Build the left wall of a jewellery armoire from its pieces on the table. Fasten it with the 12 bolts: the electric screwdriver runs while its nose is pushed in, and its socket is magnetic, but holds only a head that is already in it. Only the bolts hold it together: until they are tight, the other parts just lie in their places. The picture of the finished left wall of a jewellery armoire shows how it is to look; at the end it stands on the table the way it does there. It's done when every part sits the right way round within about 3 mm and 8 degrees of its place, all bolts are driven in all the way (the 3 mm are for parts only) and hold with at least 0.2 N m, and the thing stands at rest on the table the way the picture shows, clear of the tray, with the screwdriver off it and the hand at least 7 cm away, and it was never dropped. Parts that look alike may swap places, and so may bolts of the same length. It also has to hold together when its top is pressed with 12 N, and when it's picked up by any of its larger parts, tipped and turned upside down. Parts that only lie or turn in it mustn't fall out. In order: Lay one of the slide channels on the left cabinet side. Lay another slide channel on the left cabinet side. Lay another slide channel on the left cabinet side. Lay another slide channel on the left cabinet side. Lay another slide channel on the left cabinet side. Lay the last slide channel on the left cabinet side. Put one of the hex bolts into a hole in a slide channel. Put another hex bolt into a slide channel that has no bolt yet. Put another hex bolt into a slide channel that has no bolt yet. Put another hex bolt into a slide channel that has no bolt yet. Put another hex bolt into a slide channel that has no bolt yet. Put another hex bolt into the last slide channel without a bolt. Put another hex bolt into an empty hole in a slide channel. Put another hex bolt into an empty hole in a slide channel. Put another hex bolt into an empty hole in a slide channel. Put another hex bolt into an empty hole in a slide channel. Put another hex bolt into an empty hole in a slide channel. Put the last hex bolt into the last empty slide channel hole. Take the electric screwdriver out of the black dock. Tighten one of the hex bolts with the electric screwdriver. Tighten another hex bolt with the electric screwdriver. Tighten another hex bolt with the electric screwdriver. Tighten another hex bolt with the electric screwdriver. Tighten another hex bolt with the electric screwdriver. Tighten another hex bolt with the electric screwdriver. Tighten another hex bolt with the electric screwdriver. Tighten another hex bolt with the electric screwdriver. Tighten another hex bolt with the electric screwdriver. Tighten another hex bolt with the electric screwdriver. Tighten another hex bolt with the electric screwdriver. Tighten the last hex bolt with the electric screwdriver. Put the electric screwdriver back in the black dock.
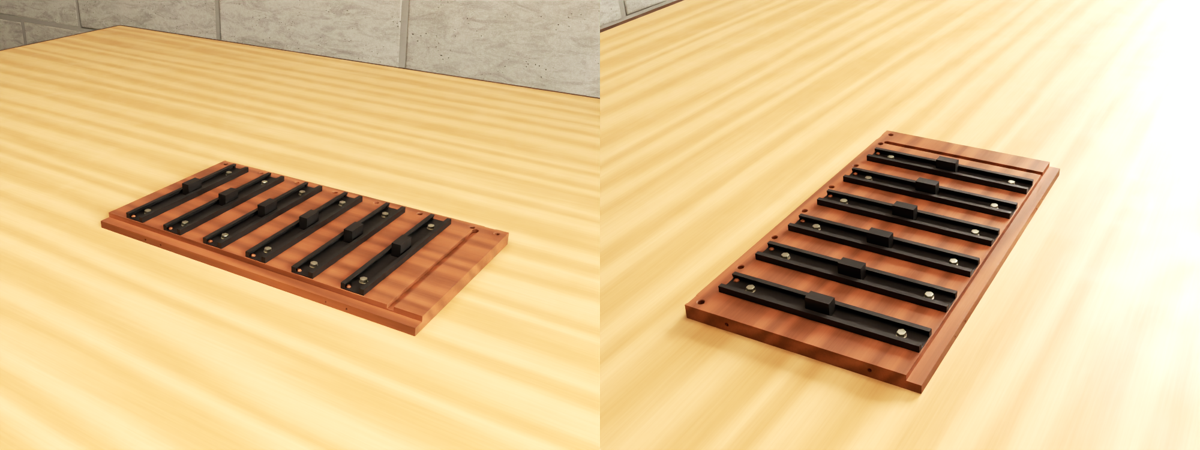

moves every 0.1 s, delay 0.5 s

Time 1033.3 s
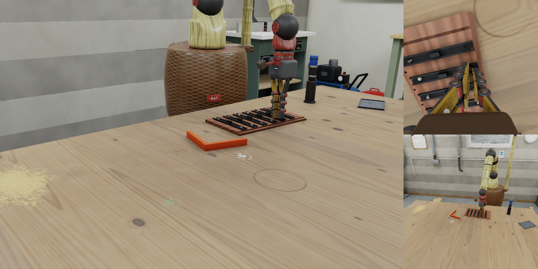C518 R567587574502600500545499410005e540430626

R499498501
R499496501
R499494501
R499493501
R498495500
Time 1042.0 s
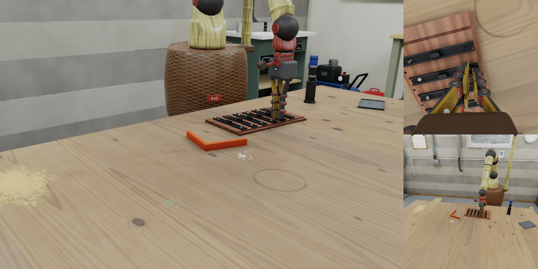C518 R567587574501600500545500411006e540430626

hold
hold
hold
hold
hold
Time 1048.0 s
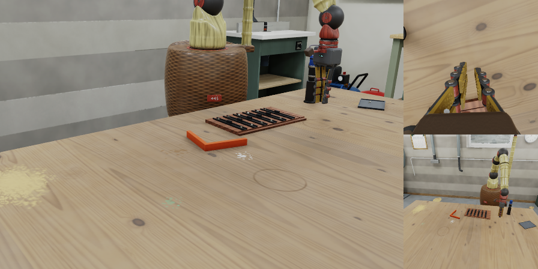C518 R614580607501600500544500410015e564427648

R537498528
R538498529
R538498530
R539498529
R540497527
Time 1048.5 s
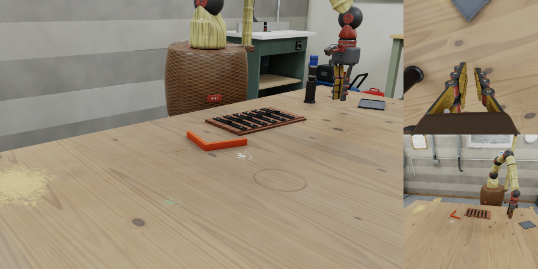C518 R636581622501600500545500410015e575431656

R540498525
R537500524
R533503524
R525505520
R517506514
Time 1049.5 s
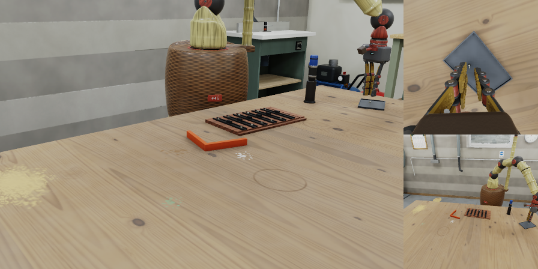C518 R673584649501600501545500411015e594446670

hold
hold
hold
hold
hold
hold
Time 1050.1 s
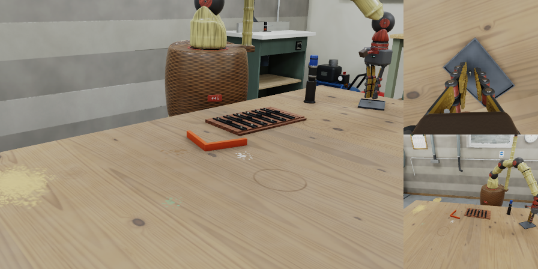C518 R674586649502600501545500411015e595447670

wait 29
R499499501500501500496
R499501501
R498504501500500500500
R498506501500499500506
R498507501
R498505501
R498504501
hold
R499500501
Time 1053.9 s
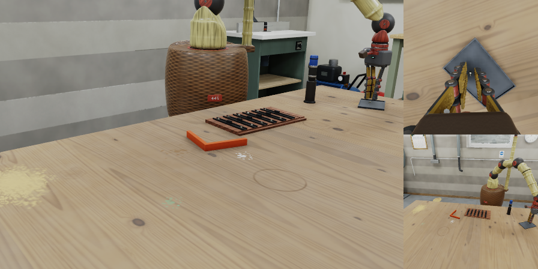C518 R674587650501600501544500410011e596449670

R499499501
hold
hold
hold
hold
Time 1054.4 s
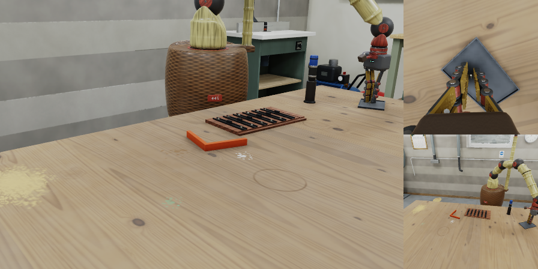C518 R674590650501600501545501410011e597450670

R499499501500500500496
hold
R499499501500500500496
hold
hold
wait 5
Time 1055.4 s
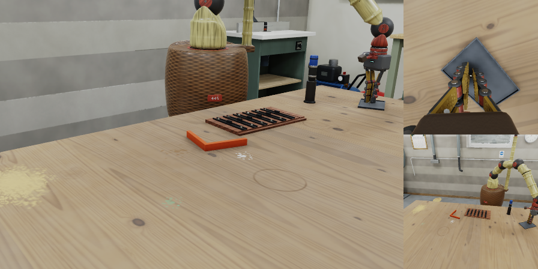C518 R674590650501600501545501410007e597450670

R499498500
R499496500
R498491500
R497484500
R494479498
R488478492
R480482484
R472488476
R465494470500500500500
R461496466
R460497465
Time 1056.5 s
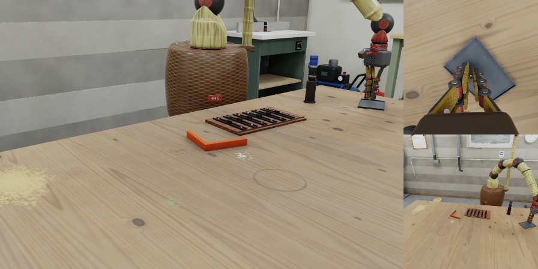C518 R672584649501600501545500411007e593444670

R460497466
R461497467
R461497468
R462496468
R461496468
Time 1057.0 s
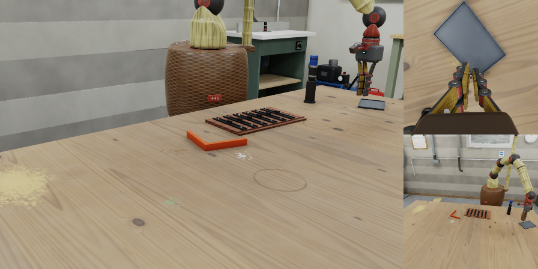C518 R656580633502600501545500410007e583437661

R460497467
R459498467499501501500
R460498466
R462498467
R463497467
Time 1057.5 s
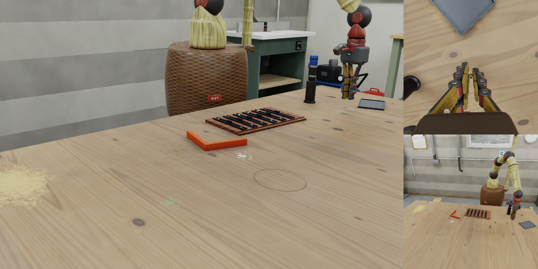C518 R636579615502600501545500410007e573432651

R461497468
R460498468500501500500
R461498467
R461498467
R461498467
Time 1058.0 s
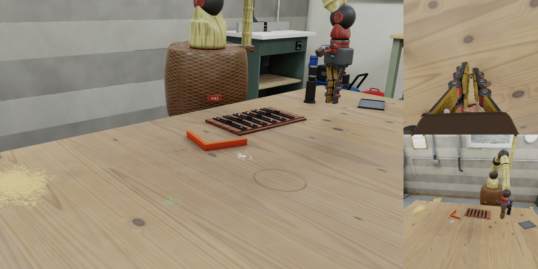C518 R615579596502600501544500410007e562429642

R461498467
R460497466
R460497466
R459497467
R459498469
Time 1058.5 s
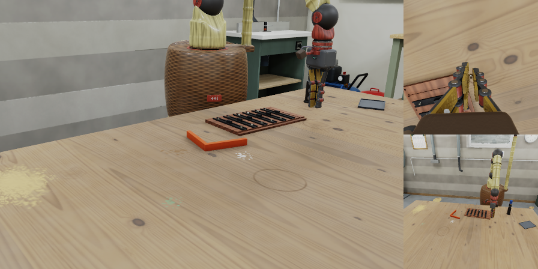C518 R595579578502600501543500410007e551429632

R460498468
R460498467499501501500
R459498467
R459498468
R461497467
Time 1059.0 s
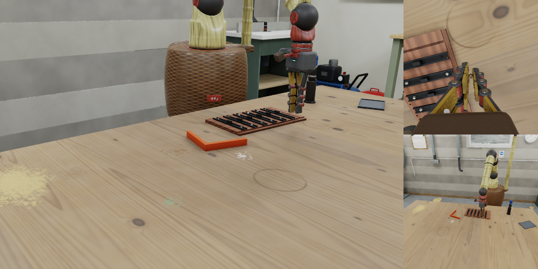C518 R574579560502600501543500410007e539431622

R461498467
R460498467
R460498467
R460497467
R463499469
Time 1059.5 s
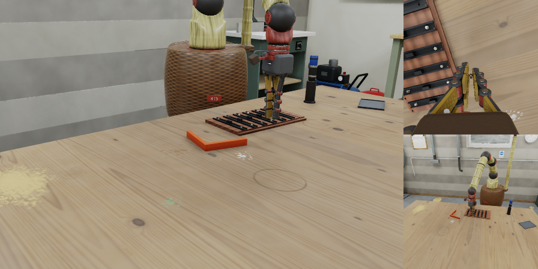C518 R553579541502600501542500409007e528436613

R469503474
R477507482
R486509490499501500500
R494509496
R498507499
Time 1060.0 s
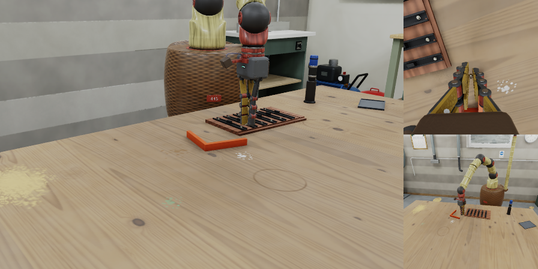C518 R532578523502600501543500409007e518443604

R500503500
hold
hold
R499498501
hold
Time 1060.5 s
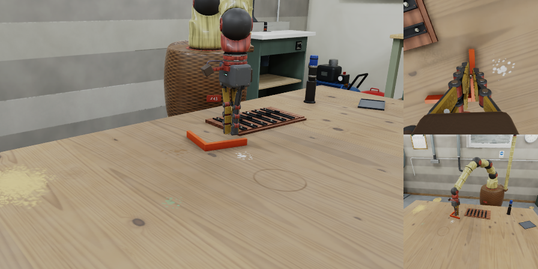C518 R524583515502600501542500409007e514450600

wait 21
R500499501
R500500501
R499502502500501500500
R499503502
R499503501500501500500
R500501501
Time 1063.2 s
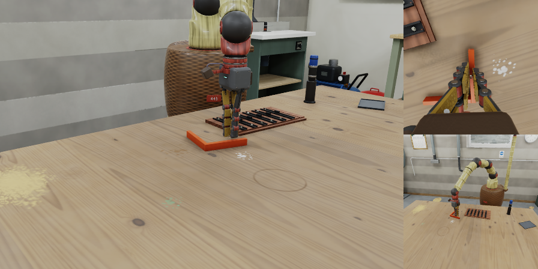C518 R524584515502600500542499409007e514450600

R500500501
hold
hold
hold
hold
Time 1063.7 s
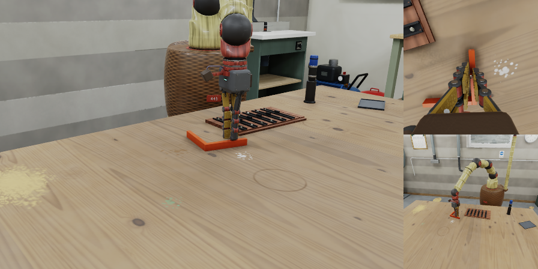C518 R524586515502600500541500409007e514451599

hold
hold
hold
R499500501
hold
hold
R500500501
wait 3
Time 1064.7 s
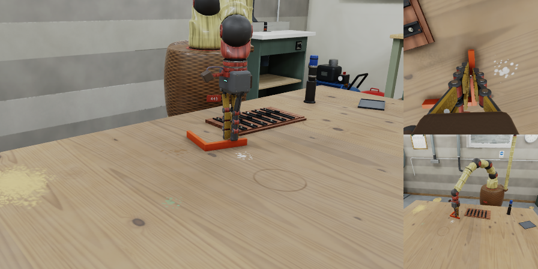C518 R524586515502600500541500409007e514451599

R499500502500500500508
hold
hold
hold
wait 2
R500500501
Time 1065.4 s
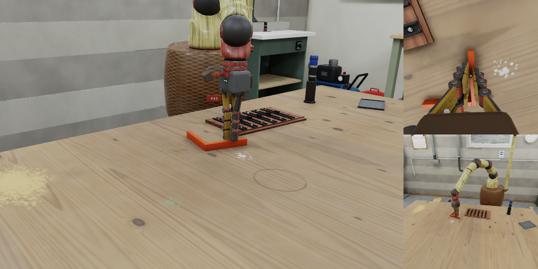C518 R524586515501600500541499409007e514451599

hold
hold
hold
hold
R500499502500500501500
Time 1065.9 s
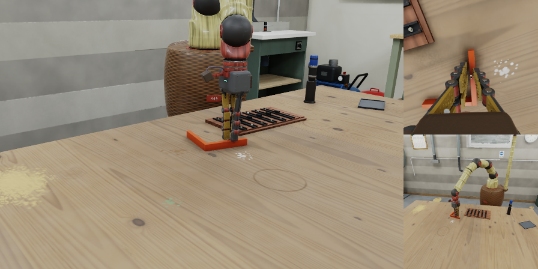C518 R524586515501600500540499409014e514451599

R500498502499500503500
R501497501497500506500
R501496501496500509500
R501495501494500513500
R502495501493500515500
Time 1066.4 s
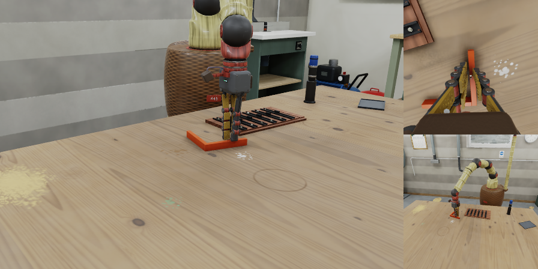C518 R524586515501600500540500409014e515451599

R503496502493500516500
R502496501493500517500
R501496501493499517500
R501496501492499517500
R501496501492500516500
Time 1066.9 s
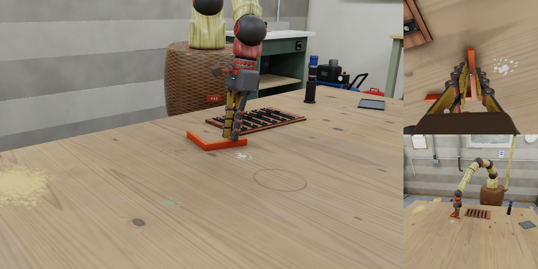C518 R524585516483598492541499409015e522449602

R502497501492500516500
R502498501493500517500
R502499502493500517500
R502498501492500517500
R501499502492499516500
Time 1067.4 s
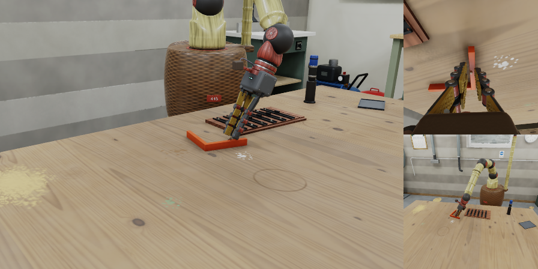C518 R526585516455587479541500409015e533452605

R501500502492499516500
R501500501492500517500
R501501501493500517500
R500501502493500516496
R500500502493500516500
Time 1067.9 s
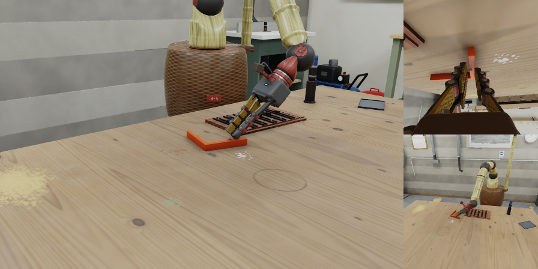C518 R527585517433567469542500409015e544462606

R500500502493499514500
R500500501495499511507
R499500502497500507500
hold
hold
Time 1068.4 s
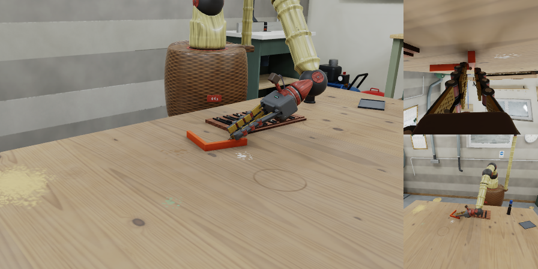C518 R527586517417540462542501409014e553478605

hold
hold
hold
hold
hold
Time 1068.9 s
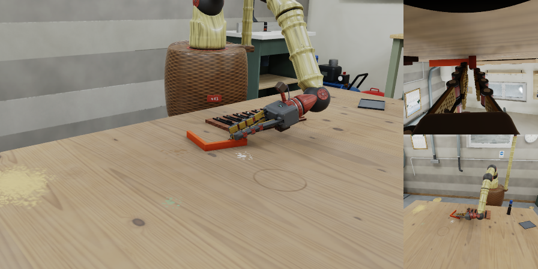C518 R527587517413529460542501409011e555485604

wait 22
R498498500
R497499499
R495499499
R494500499500501500500
R495499499
R497499499
R498499500
hold
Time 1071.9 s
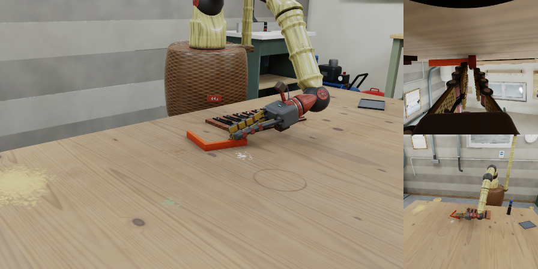C518 R527587517413529460542501409011e554486604

hold
hold
hold
hold
hold
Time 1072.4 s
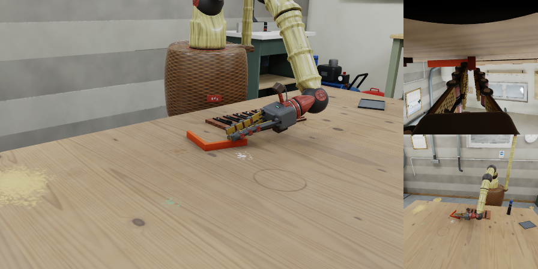C518 R525588516413529461541501409012e554486603

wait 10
R499498501500500500496
hold
hold
hold
hold
R499498501500500500497
hold
hold
hold
hold
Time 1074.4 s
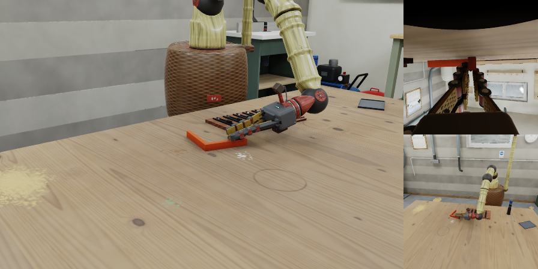C518 R525588516413529460541501409007e554486603

R499496501
R498492502
R498488502
R499484504500500499500
R500481505500501498500
R505482511502501495500
R511487519504500491500
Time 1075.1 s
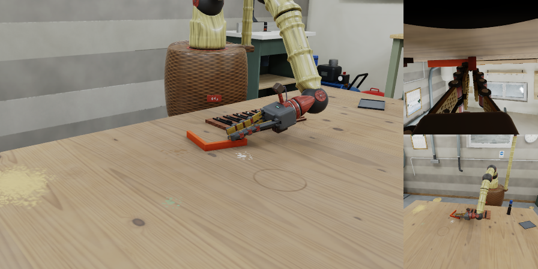C518 R525587516413529460542501409006e554485604

R519491528506500486500
R524496536508501482500
R528499540510501479500
R530501541510501477500
R532501540510501477500
